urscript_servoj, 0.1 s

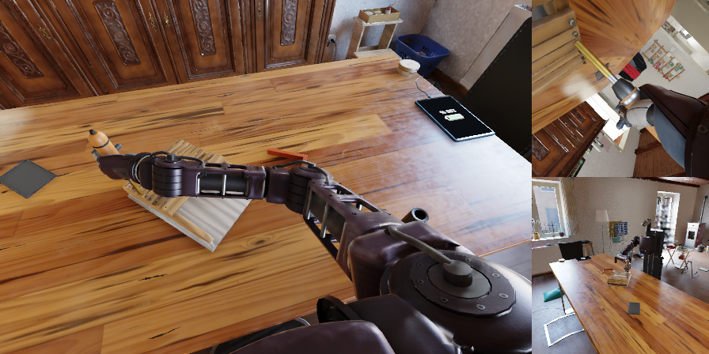R joints 52 14 -69 95 -2 -37 -41, 596 126 186, 100 5 -8, -7 98 -19, 0, tips 16 59 95, 18 62 105, 4 35 103, -10 47 101, -22 59 92. Torso joints 626. Base. Head -24 53. Camera 118 -32 578, 55 -24 -80, -41 -91 0
servoj([0.9106, 0.2446, -1.1983, 1.6588, -0.0267, -0.6485, -0.7206])
rq_move(255)
set_thumb([0.016, 0.059, 0.095])
set_index([0.018, 0.062, 0.105])
set_middle([0.004, 0.035, 0.103])
set_ring([-0.010, 0.047, 0.101])
set_little([-0.022, 0.059, 0.092])
set_torso([0.626])
set_base([0.000, 0.000, 0.0000])
set_head([-0.4190, 0.9263])

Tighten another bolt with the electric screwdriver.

servoj([0.9089, 0.2461, -1.1966, 1.6630, -0.0293, -0.6514, -0.7194])
set_thumb([0.021, 0.083, 0.073])
set_index([0.018, 0.046, 0.101])
set_middle([0.004, 0.029, 0.099])
set_little([-0.023, 0.059, 0.092])
